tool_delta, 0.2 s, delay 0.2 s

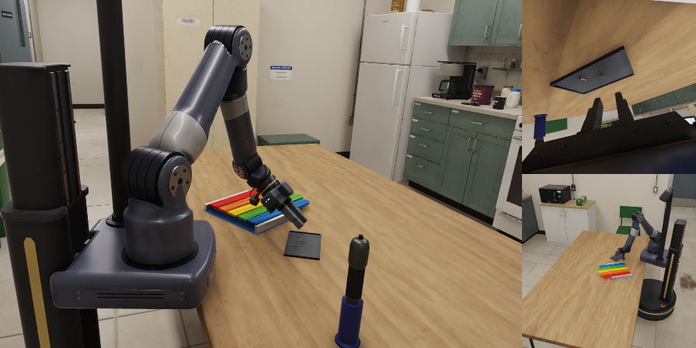R 131 458 1015, 71 64 -30, 39 0 92, 26. Base. Camera 522, 1 30 95, 100 -4 0

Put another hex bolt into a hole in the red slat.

R517496519494496496505 B500500500
